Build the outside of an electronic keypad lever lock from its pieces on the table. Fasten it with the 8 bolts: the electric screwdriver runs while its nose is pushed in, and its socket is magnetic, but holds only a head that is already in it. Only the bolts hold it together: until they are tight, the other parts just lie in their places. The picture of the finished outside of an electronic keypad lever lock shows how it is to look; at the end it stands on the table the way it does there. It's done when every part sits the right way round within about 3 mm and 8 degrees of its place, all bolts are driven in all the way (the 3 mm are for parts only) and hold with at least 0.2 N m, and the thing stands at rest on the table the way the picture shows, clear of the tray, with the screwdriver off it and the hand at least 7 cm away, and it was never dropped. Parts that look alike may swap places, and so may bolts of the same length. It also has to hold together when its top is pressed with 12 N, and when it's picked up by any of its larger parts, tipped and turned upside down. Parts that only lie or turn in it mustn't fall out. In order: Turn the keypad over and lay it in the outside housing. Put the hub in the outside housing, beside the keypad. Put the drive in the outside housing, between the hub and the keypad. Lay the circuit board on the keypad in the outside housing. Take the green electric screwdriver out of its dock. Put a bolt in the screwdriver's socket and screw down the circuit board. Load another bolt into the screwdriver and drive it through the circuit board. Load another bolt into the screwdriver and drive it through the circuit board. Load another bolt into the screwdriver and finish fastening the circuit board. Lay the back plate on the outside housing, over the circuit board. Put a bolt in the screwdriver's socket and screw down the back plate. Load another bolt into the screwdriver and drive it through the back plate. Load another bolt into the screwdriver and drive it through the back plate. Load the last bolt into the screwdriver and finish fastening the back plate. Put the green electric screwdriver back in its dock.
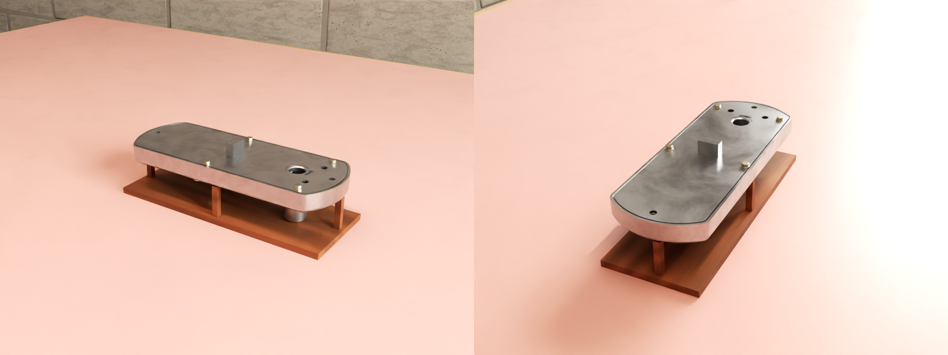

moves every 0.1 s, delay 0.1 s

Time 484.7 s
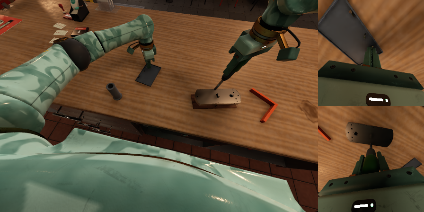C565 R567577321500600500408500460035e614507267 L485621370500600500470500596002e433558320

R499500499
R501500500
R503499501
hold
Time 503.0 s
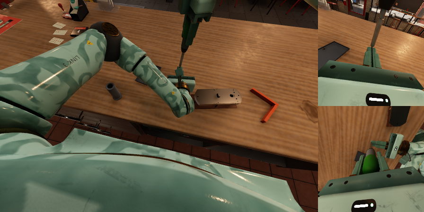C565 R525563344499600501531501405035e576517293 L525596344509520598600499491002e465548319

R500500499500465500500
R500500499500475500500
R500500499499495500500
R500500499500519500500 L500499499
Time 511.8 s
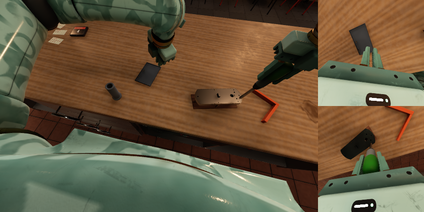C565 R589571306499600499594501465035e630534250 L499589344494596526552525418009e432528323

R502504498 L469530522490510499500
R500502499 L468530522490510499500
L470529521491509498500
L472528519491509498500
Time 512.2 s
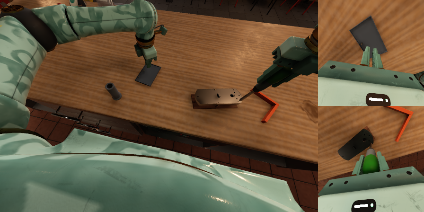C565 R590573305500600499594500465035e631535248 L485602354498599510539510408009e420541321

L478525514493507499500
L485522510496505499500
L492516505
L497511501500501500500
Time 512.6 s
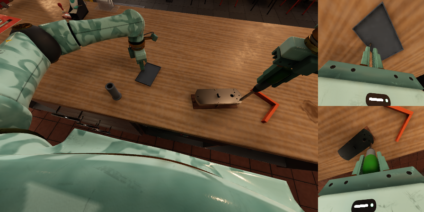C565 R590573305500600499594500465035e631535248 L476613360500600500530500405009e417549319

L499506500
L500502500
hold
hold
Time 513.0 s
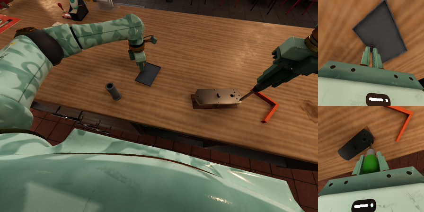C565 R590573305500600499594500465035e631535248 L476616360500600501529500404009e417551318

hold
hold
hold
hold
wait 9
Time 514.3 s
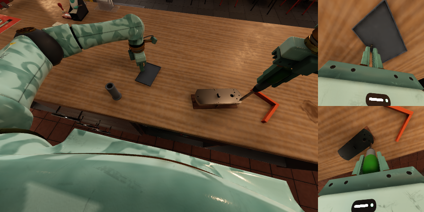C565 R590573305500600499594500465035e631535248 L476616360500600501529501404009e417551318

hold
hold
hold
hold
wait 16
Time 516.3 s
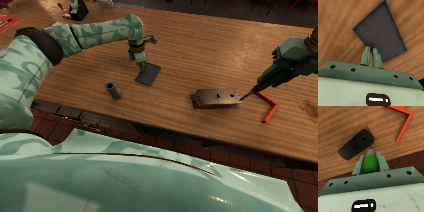C565 R590573305500600499594500465035e631535248 L476616360500600501529501404009e417551318

hold
R500499499 L501500501
R499500499 L502501502500500500503
R499501499501499500500 L502502502500500500503
L501502502500500500488
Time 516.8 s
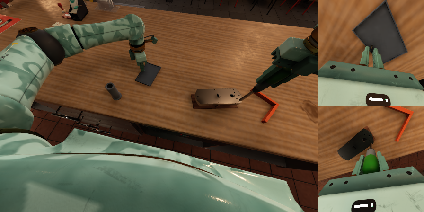C565 R590574305500600499594500465035e631535248 L476616361500600501529500404012e418551319

R500500499 L501502501
R500500500 L501502500
R500500500 L500502500
R499500499
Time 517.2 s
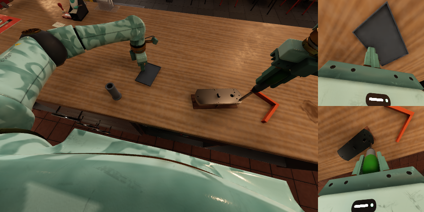C565 R590574305500600500594500466035e631536248 L477618362500600500529500404000e419552319

R499501499 L501500499
L502500499
R500500499 L504500499
L506501499
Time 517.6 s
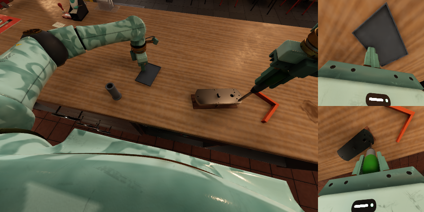C565 R590575305500600500594500466035e631536248 L478618362500600500529500404000e420552319

L507501499
R500499500 L506501499
L506501499
L506501499
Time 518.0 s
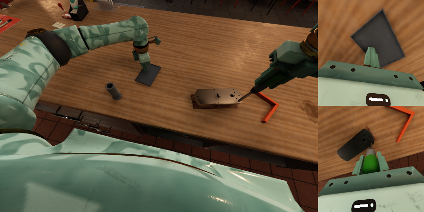C565 R590576305500600500594500466035e631537248 L480618362500600500529500404000e422552319

L505500498
L504500499
L502499499
L501497499
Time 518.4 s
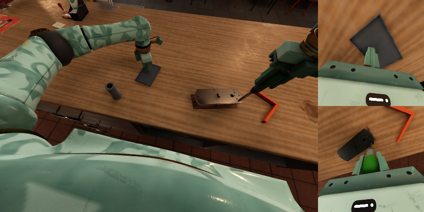C565 R590576305500600500594500466035e631537248 L483618361500600500529500404000e424552320

L499495499
L498494499
L495495497
L492497496500501500514
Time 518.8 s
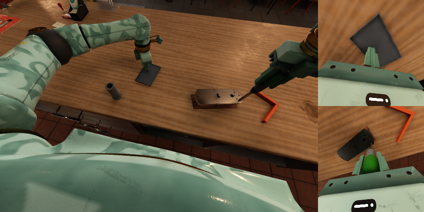C565 R590575305500600500594500466035e631537248 L482616361500600501529500404000e423552320

L492498496500501500509
L494499497
hold
hold
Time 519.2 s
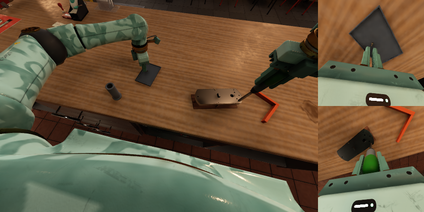C565 R590575305500600500594500466035e631537248 L479616360500600501528500404008e420551319

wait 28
L500500499500501500500
L500501499
L501502500500502500500
L502503500500503500500
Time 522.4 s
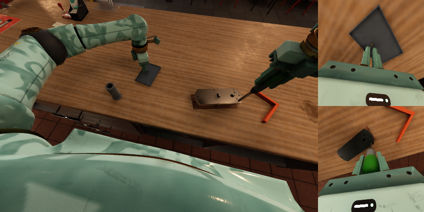C565 R590575305500600500594500466035e631537248 L479616359500600500528500404008e420551319

L501504500500503500500
L501505500
L500505499
L500504499
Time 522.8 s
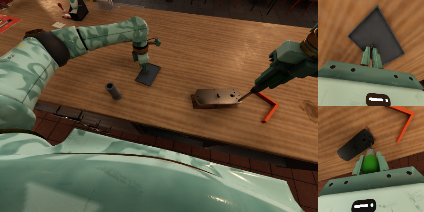C565 R590575305500600500594500466035e631537248 L480618360500600500524500403008e421553319

L500503500
hold
L500500499
L500500499500500500492
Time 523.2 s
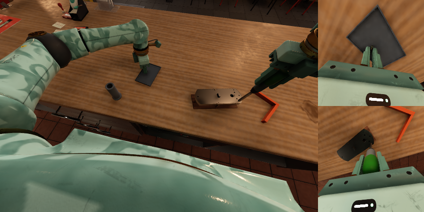C565 R590575305500600500594500466035e631537248 L480620360500600500524500403008e421554319

hold
hold
hold
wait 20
R500500499
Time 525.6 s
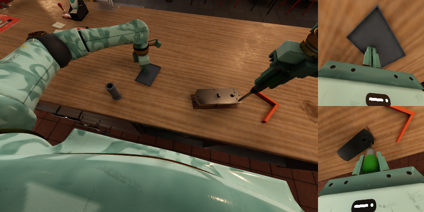C565 R590576305500600500594500466035e631537248 L480620360500600500524500403002e421554319

R501501499
hold
R501498499
R500499499
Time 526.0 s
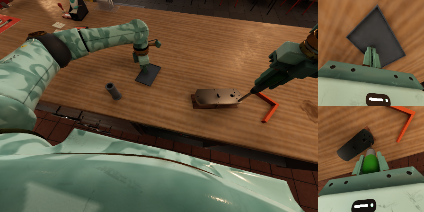C565 R590576305499600500594501466035e631537247 L480620360500600500524500403002e421554319

R498499500
R497500501
R497499501
R499499501500500501500
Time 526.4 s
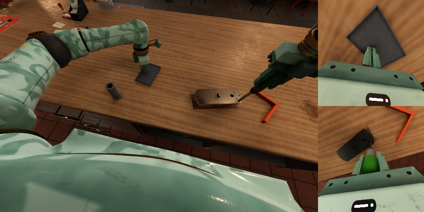C565 R590576305500600500594500466035e631537248 L480620360500600500524500403002e421554319

R501499501
R501500500
R500499498
R499499497
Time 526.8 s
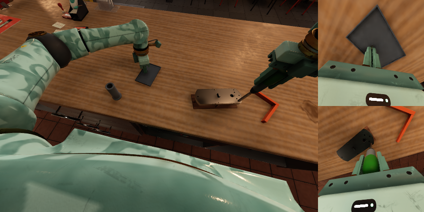C565 R590576306499600499594500466035e631537248 L480620360500600500524500403002e421554319

R499499497
R499500499
R500500500
hold
